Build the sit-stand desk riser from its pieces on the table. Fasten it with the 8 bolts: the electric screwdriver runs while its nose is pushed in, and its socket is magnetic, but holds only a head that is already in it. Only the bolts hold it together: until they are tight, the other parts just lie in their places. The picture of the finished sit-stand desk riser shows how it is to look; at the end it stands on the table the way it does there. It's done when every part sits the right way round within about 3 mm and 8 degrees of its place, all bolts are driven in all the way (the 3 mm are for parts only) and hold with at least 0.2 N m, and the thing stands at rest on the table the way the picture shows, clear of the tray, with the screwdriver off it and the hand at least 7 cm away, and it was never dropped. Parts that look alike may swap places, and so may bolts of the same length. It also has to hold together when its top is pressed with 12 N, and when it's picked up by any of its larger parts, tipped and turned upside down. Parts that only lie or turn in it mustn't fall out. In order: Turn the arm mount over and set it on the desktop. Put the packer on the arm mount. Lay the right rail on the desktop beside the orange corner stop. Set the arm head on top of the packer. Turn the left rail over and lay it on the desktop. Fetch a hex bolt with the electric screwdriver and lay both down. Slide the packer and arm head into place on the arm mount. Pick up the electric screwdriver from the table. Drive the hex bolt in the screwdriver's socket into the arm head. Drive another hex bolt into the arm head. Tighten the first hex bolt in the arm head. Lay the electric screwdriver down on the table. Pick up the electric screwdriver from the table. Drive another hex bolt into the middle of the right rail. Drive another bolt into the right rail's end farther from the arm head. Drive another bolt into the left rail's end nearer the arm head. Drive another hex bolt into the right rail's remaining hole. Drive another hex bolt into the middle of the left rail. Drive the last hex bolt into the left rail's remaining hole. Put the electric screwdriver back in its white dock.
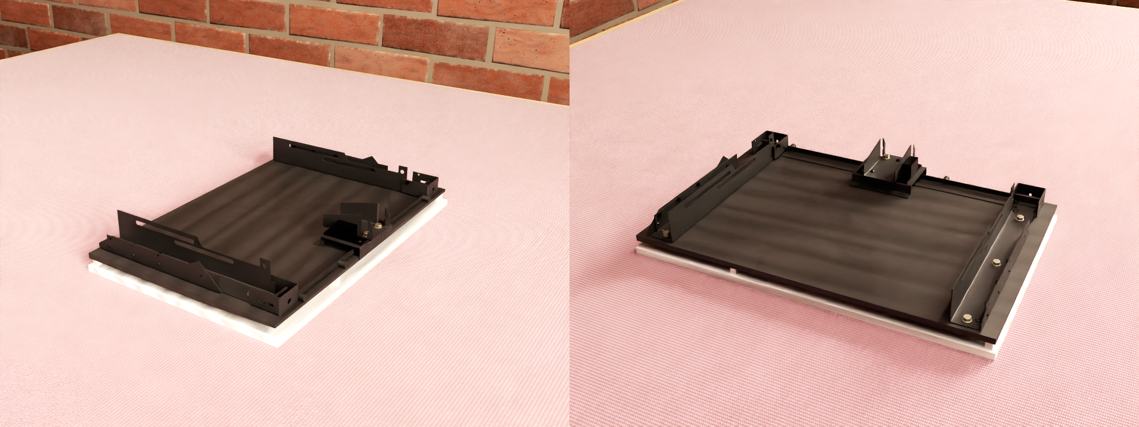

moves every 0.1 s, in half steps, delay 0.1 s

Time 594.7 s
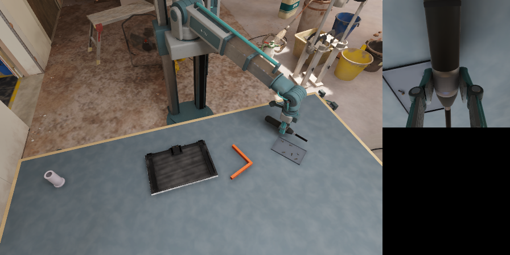C552 R612714411514599502573488567034e591651429

R530492471511572494500
R532492469511572494500
R532492467514572496500
R532494467514572496500
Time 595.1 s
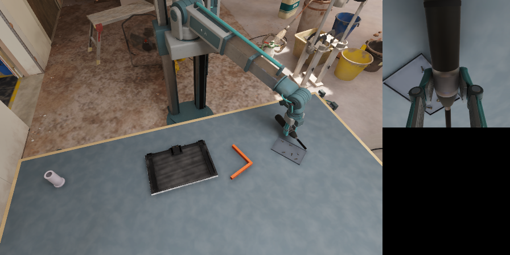C552 R617713407518598502593483533034e594651424

R532494467513572494500
R532494467513572494500
R530492468515572494500
R530492468515572494500
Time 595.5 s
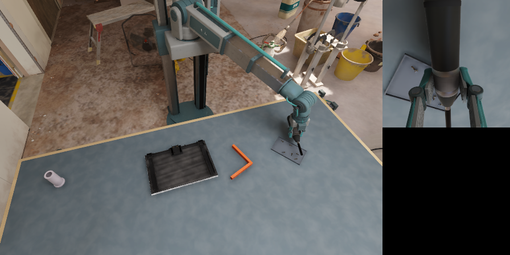C552 R623713403521598501598479494034e597651420

R530494468515572494500
R530494470515572494500
R530494470517572494500
R530494470517570494500
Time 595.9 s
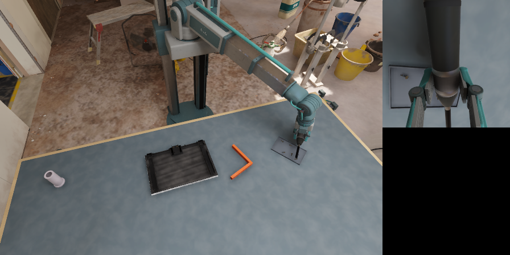C552 R630712399524597500587478455034e601651415

R530494468519570493500
R530494468519570493500
R529494466519572493500
R530494468519572493500
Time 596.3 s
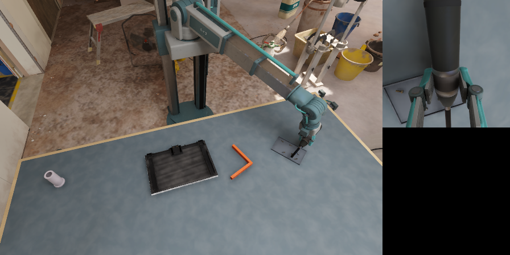C552 R636711393528596500562482424034e604651410

R532494467519570493500
R530494470519570493500
R530496470519568493500
R526498472519566493500
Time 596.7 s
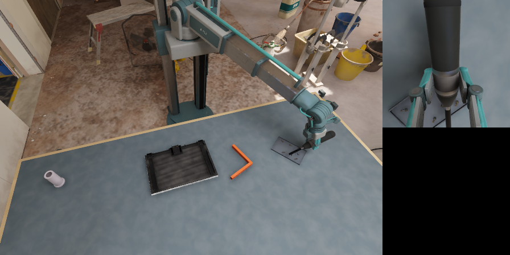C552 R642710388531595499528490405034e607651405

R521506477517554494500
R512516486512536496500
R505520493
R502514498
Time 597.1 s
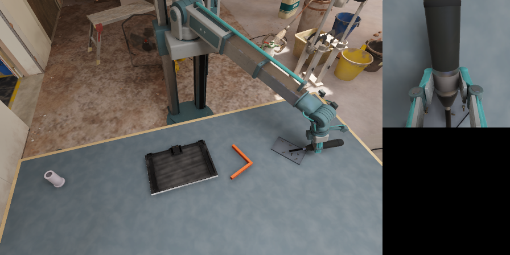C552 R646711384532595498501498400034e609652401

hold
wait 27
R498498500500502498500
R494502501
R488506500500504498500
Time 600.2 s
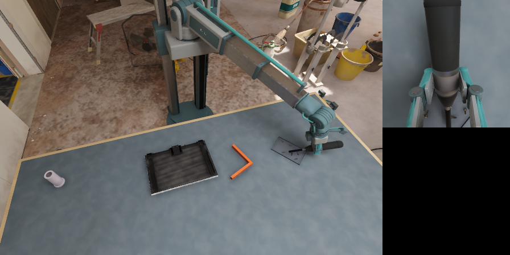C552 R646713383533595498499498400034e610654401

R480508499
R473508498500504500500
R471506498
R472502500
